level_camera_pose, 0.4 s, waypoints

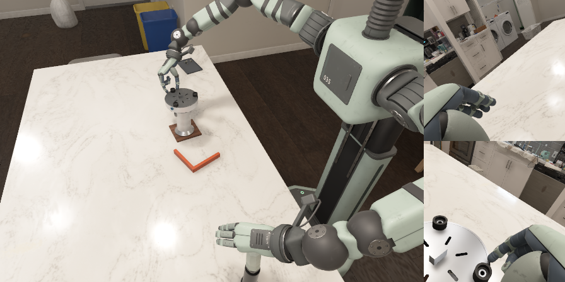R -164 662 972, 24 88 -40, -85 0 -52, 20, tips 12 16 104, 13 62 106, 6 36 62, -8 34 55. L 63 585 308, -13 89 44, 98 17 -7, 81, tips 13 9 104, 18 -86 105, 4 -88 105, -10 -88 102. Base. Camera 1613, 0 70 71, 100 1 0
R459665493524588460415500448020t500500500i500500500m500500500r500500500 L516646327487589544598517493081t500500500i500500500m500500500r500500500 B500500500

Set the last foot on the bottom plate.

R460660493524588460415500448022t501499500i500502500 Lt500501500i500498500
